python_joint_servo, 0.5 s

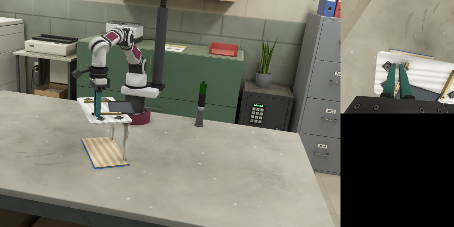R joints 0 52 45 -31 100 -159, 535 2 207, -1 0 -100, -78 -62 1, 9. Camera 1778 473 669, -94 -15 -32, -19 98 9
arm.servo_j([-0.002, 0.902, 0.786, -0.536, 1.753, -2.783])
arm.gripper.move(0.009)

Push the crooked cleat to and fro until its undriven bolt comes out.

arm.servo_j([-0.002, 0.904, 0.740, -0.566, 1.817, -2.813])
